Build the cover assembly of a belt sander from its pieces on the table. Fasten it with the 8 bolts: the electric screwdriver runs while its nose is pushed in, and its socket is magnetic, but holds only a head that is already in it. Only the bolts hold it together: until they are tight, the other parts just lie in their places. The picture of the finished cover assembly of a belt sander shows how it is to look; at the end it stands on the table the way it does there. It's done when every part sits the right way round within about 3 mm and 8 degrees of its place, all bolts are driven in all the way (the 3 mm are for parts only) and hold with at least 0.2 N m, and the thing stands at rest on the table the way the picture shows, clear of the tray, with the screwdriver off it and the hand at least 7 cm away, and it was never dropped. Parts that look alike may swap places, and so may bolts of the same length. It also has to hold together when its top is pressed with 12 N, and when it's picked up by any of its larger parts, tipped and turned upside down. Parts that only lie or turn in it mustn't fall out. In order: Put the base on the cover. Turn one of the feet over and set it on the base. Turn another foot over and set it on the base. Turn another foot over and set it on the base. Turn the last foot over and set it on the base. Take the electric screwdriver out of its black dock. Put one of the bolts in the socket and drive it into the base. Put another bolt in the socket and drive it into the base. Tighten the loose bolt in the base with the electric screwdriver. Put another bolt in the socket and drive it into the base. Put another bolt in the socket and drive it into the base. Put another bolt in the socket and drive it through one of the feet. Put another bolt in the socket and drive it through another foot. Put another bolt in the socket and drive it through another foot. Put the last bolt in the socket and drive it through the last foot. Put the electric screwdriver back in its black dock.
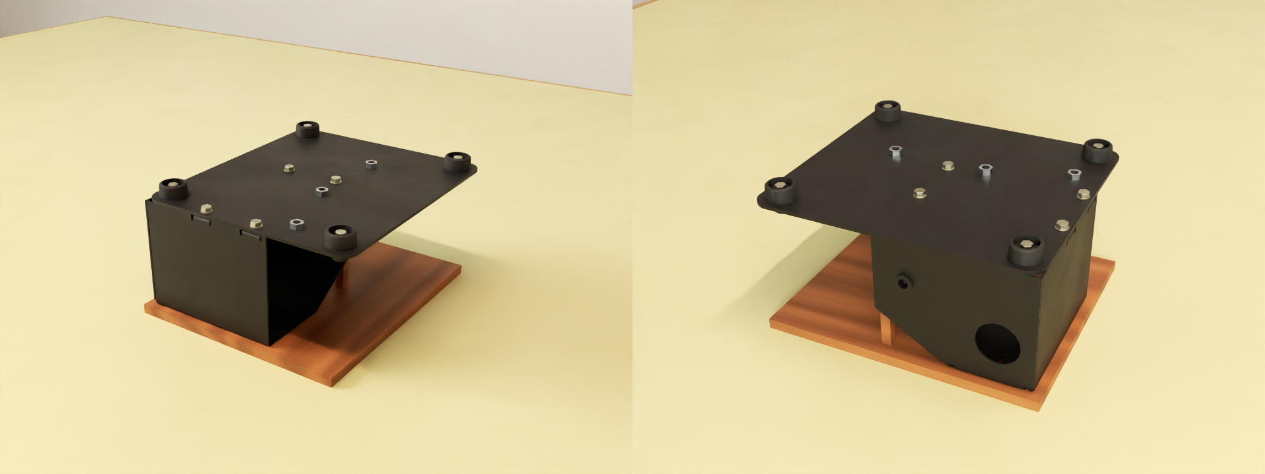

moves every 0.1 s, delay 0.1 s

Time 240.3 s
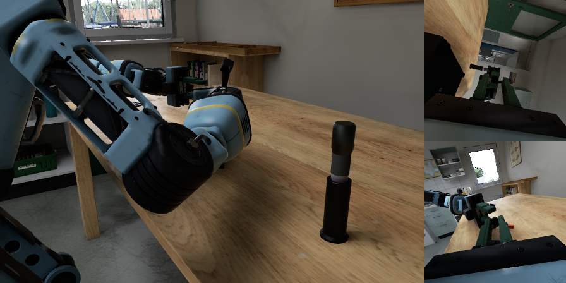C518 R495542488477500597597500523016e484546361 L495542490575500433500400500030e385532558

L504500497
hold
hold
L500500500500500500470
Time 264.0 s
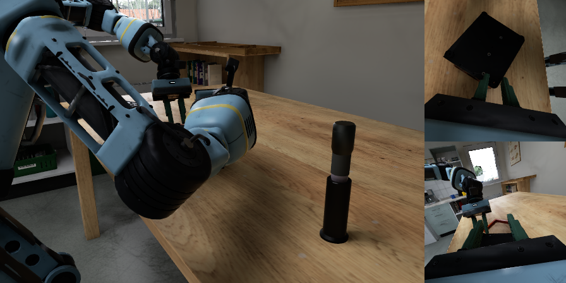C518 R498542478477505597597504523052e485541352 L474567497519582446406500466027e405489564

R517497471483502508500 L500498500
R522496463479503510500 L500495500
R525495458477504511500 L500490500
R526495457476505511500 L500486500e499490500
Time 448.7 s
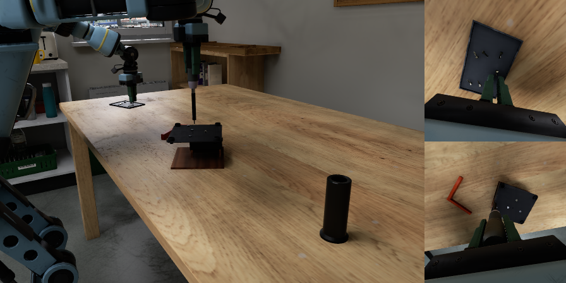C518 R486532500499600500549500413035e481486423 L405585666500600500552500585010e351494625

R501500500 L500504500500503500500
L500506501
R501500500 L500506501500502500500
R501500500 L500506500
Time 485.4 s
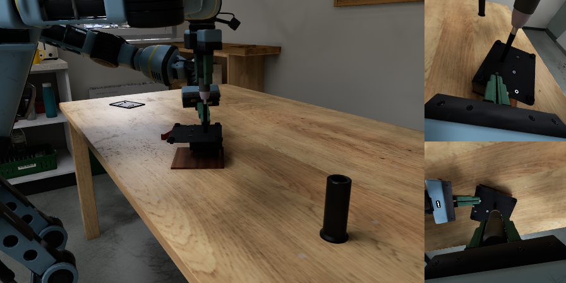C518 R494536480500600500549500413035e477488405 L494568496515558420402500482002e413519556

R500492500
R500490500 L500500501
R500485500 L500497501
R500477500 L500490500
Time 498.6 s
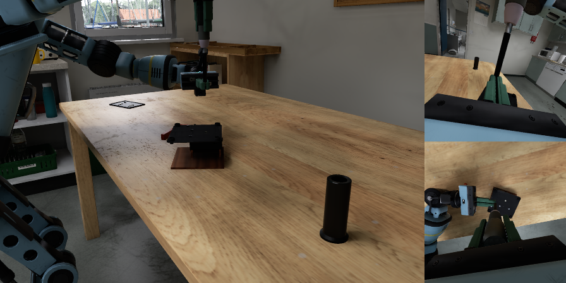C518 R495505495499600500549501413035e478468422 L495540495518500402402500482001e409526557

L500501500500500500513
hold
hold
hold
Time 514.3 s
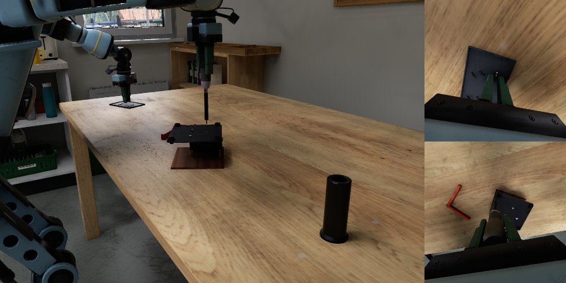C518 R495533500499600500549500413035e481481424 L396587671500600500556500583010e345498626

R500500500 L500505500500501500500
L500503500500501500490
R500501500
hold
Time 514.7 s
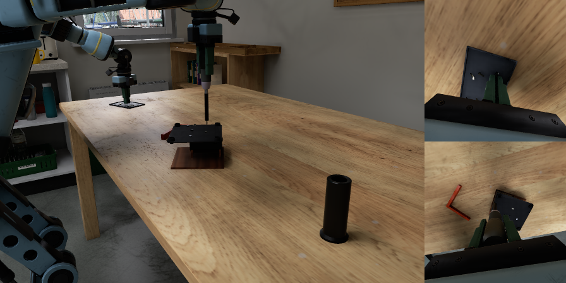C518 R495533500499600500549500413035e481481424 L396588671500600500557500582002e345499625

R500501501
hold
R500501500
R500501500
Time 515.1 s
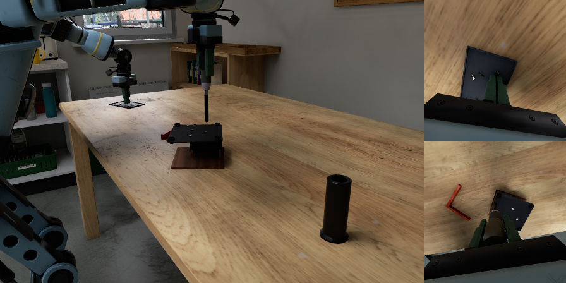C518 R495534500499600500549500413035e481481424 L396588671500600500557500582002e345499625

hold
hold
hold
hold
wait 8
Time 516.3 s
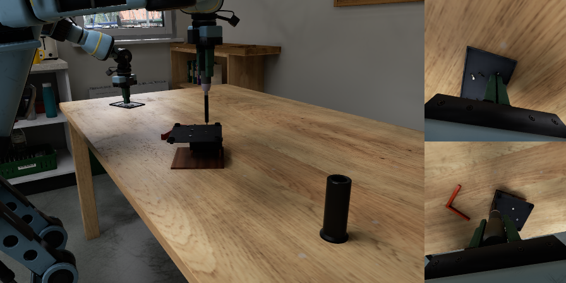C518 R495534500499600500549500413035e481481424 L396588671500600500557500582002e345499625

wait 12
R500501500 L499500500
R500502500 L499497500
R499502500 L501490498500501500500
R498501500 L503484494499503500500
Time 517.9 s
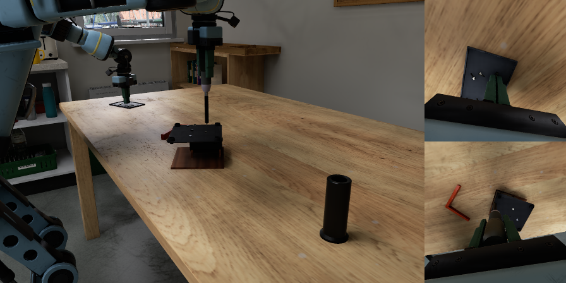C518 R495535500499600500549500413035e481482424 L396587671500600500557500582002e344497626

R499500499 L508484485497508498500
R500500498 L513486476496514497500
R502500499 L517490466496519496500
R502500500 L522493458495523494500
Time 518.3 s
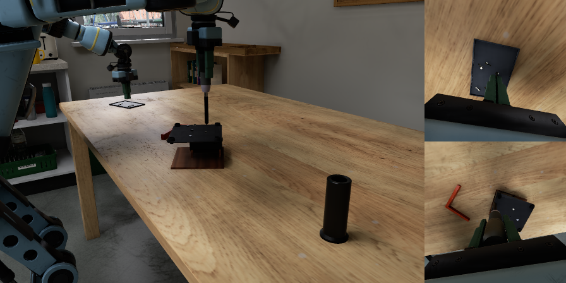C518 R495535499500600501549501413035e481482423 L400580663503600496569501572002e340494626

R502500501 L524495454494525493500
R501500503 L525495452494526492500
R500500503 L525495452495526491500e501498500
R498500502 L524496453495526490500
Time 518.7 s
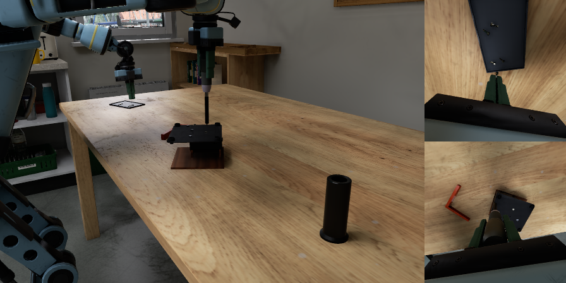C518 R495535500499600499549500413035e481482425 L411578643510598485591496541002e339493626

R497500500 L523496453496526490500
R497500499 L523496452497525489500
R499500498 L524495453497525488500
R501500499 L524495454497525488500e511502499
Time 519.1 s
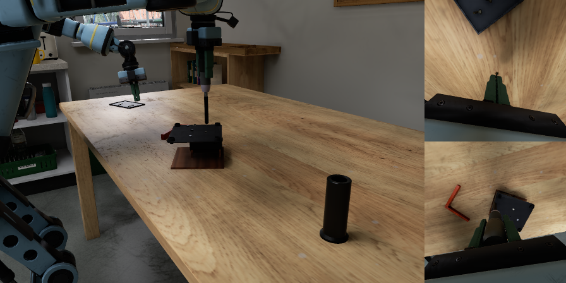C518 R494535500500600500549500413035e481482424 L421576622518595475598482503002e341495626

R502501500 L524494454498525487500
R501502501 L524494454499524486500
R500503500 L523495454499523486500
R500505500 L524495453499523485500
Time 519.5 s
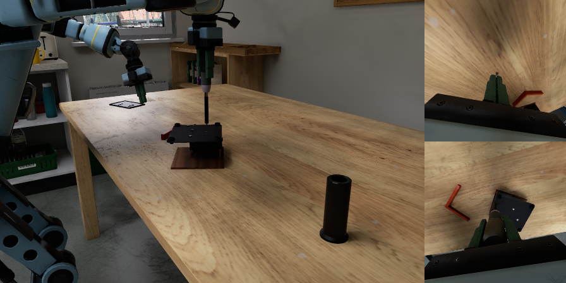C518 R495535500499600500549500413035e481482424 L432574601525590464587463468002e347497625

R500505500 L525495453500523484500
R500505500 L525495454501523484500e521506496
Re500499499 L525494454501522483500
L525494455501521483500
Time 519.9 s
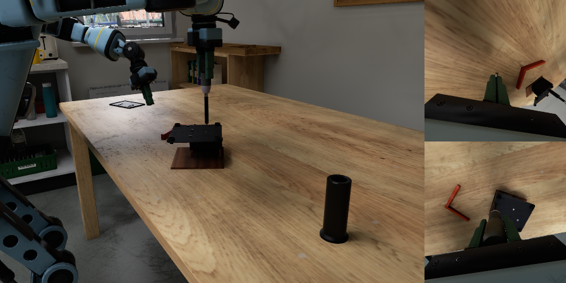C518 R495536500499600500549500413035e481482424 L442572581531584455560446441002e356500623

L525493455502521482500
L524495454502521481500
R501504500 L525494454502520480500
L525495454503519480500
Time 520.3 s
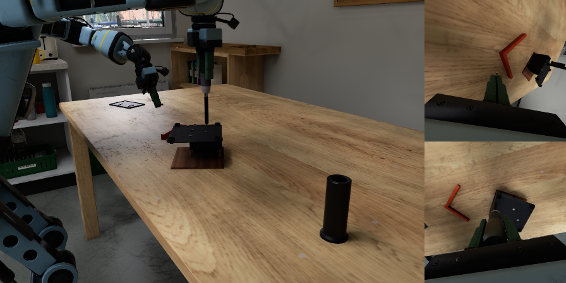C518 R495536500499600500549500413035e481481424 L453569560537575446521436426002e366506619

L524494454503518480500
R500504500 L524494454503518479500e526511484
R500504500 L523495454504517479500
L523494454505516478500
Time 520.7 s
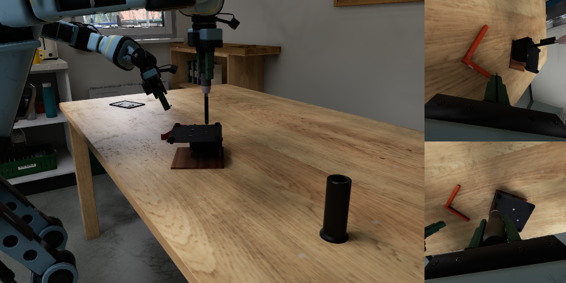C518 R495536500499600500549500413035e481481424 L464566540543565438479440423002e378511612

L523494454505516478500
R500504500 L524494455505515477500
L524494455505514477500
L523495455505514477500
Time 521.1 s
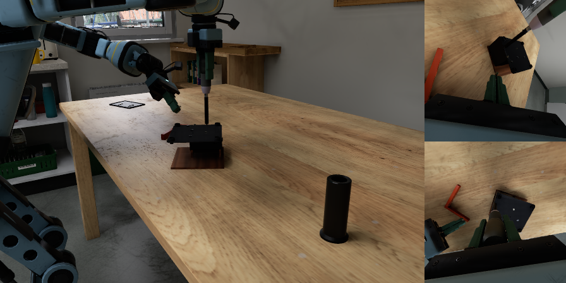C518 R495536500499600500549500413035e481482424 L474564520548555431444459428002e388519601

L523495455506513477500
R500504500 L523496457506511477500
L521499462505509481500
L519504467503506485500
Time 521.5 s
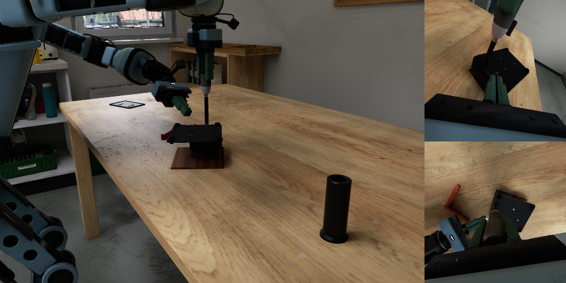C518 R495536500499600500549500413035e481482424 L483562500551544426422488439002e397526586

R500504500 L516508475502504490500
L511512483
R500504500 L507512491501500499500
L504510495
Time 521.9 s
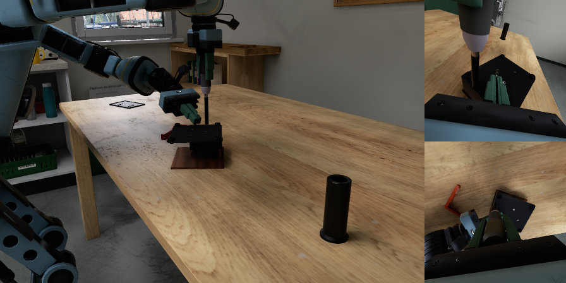C518 R495536500500600500549500413035e481482424 L489566490552540424418499443002e400531576

R500505500 L502507498500500500500
L501504500
hold
hold
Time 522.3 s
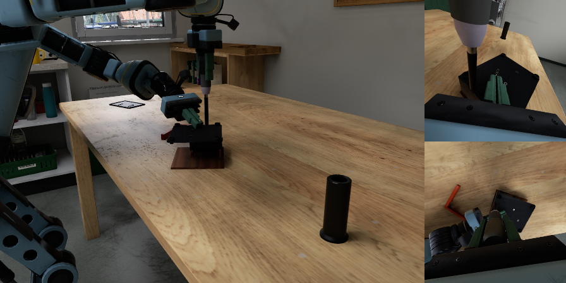C518 R495537500500600500549500413035e481482424 L490567489552539424418500443002e400533574

hold
R501504500
hold
hold
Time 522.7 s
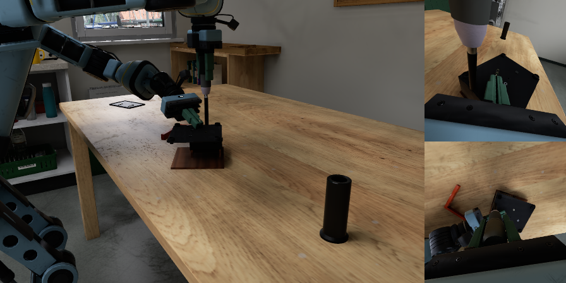C518 R495537500500600500549500413035e481482424 L490567489552539424418500443002e399533574

R501505500
hold
hold
hold
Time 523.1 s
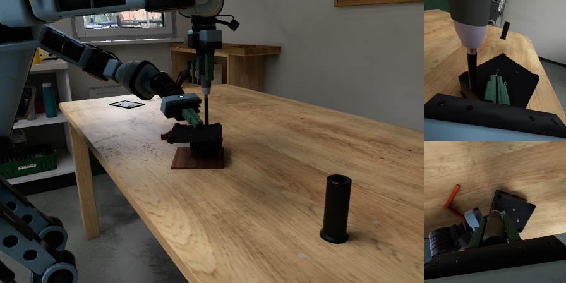C518 R495537500499600500549500413035e481482424 L490567489552539424418500443002e399533574

hold
hold
hold
hold
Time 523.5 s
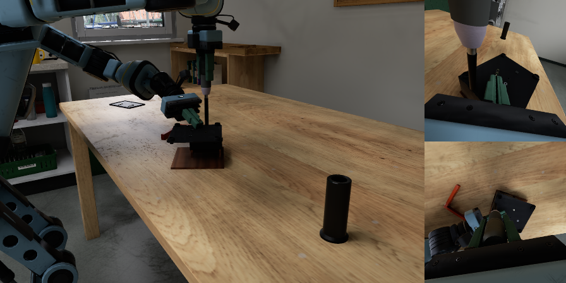C518 R495537500499600500550500413035e481482424 L490567489552539424418500443002e399533574

hold
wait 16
R501503500
R500501500
R500498500
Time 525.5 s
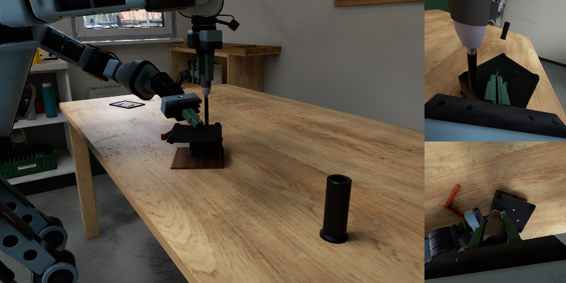C518 R495537500499600500549500413035e481482424 L490567489552539424418500443002e399533574

R500496500
R501494500 L500504501
R500492500
R500490500 L500503501
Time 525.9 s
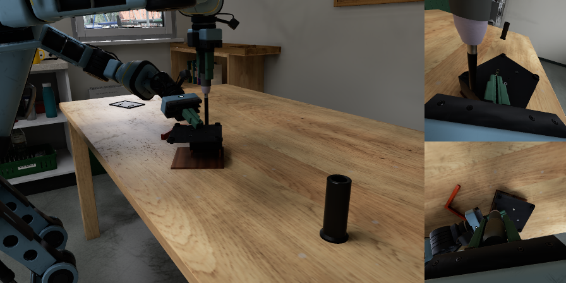C518 R495535500499600500549500413035e481481424 L490567489552539424418500443002e400533574

R500486500 L500500500
R500478500 L500495500500500500500
R500470500 L501488500497500498500
R499466498 L501483499493500495500
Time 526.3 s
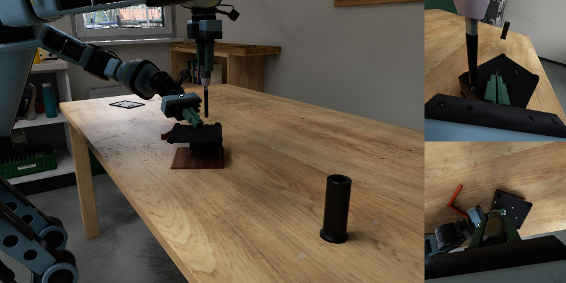C518 R495527500499600500549500413035e480477424 L490566489552539424418500443002e400532575

R497468494 L500481498488500492500
R495474488 L500481498485500490500
R493482483 L501484499484500489500
R492491481 L501488499485500489500
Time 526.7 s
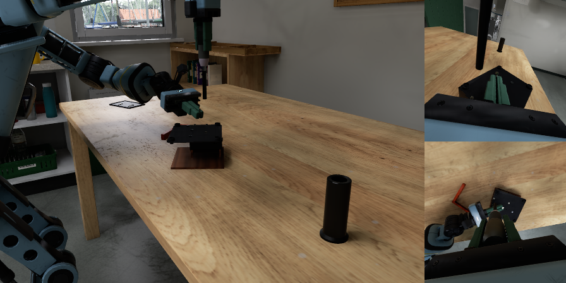C518 R493515496500600500549500413035e479473420 L491558488555518419417499444002e392545569

R493499482 L500493499489500492500
R495502487 L500496500494499496500
R497503494 L500498501497499498500
R499502498
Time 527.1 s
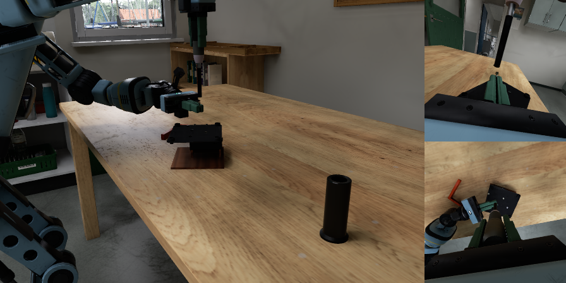C518 R490514489500600500549500413035e478474414 L491555488557501418418500443002e388551562

hold
R500500500
hold
hold
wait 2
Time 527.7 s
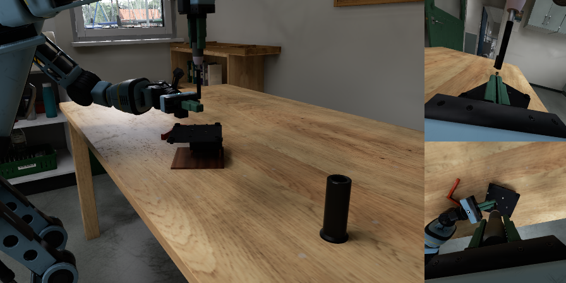C518 R490515489499600500549500413035e478474414 L491555488557500418418500443002e388551562

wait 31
L500500500500500500509
L499499500
L498498499
L498497499
L498497500
